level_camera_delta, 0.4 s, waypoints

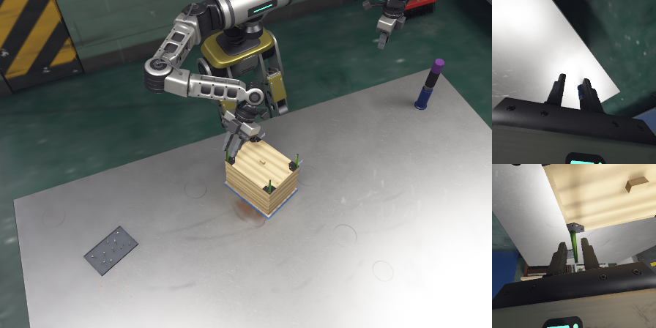R -62 1204 886, -37 84 -39, 74 1 -68, 26. L 463 1091 1262, 1 100 1, 54 -1 84, 30. Base. Camera 2148, -1 82 57, 100 1 0

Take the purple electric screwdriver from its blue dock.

R518456520500500500500 L500500500 B500500500
